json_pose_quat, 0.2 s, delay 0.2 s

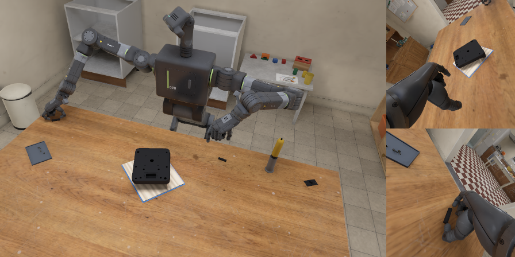R 240 -705 12, 0 0 -100, 59 -81 0, 32, tips 15 14 109, 15 80 110, 6 44 74, -10 40 66, -21 39 60. L 380 269 288, 1 -1 -100, -50 86 -2, 52, tips 15 -1 124, 15 -92 125, 7 -44 74, -10 -40 66, -21 -39 59. Base. Camera 1322 364 1126, -75 -17 -65, -28 96 7
{"right": {"position": [0.240, -0.705, 0.012], "rotation": [0.001, -0.951, -0.311, 0.000], "gripper": 0.032, "thumb": [0.015, 0.014, 0.109], "index": [0.015, 0.080, 0.110], "middle": [0.006, 0.044, 0.074], "ring": [-0.010, 0.040, 0.066], "little": [-0.021, 0.039, 0.060]}, "left": {"position": [0.380, 0.269, 0.288], "rotation": [0.006, -0.261, 0.965, -0.006], "gripper": 0.052, "thumb": [0.015, -0.001, 0.124], "index": [0.015, -0.092, 0.125], "middle": [0.007, -0.044, 0.074], "ring": [-0.010, -0.040, 0.066], "little": [-0.021, -0.039, 0.059]}, "base": [0.000, 0.000, 0.000]}

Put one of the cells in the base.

{"right": {"position": [0.240, -0.706, 0.000], "rotation": [0.000, -0.951, -0.310, 0.000], "middle": [0.007, 0.044, 0.074], "ring": [-0.010, 0.040, 0.067]}, "left": {"position": [0.380, 0.268, 0.288], "rotation": [0.005, -0.261, 0.965, -0.007], "thumb": [0.015, 0.000, 0.124], "little": [-0.021, -0.039, 0.060]}}
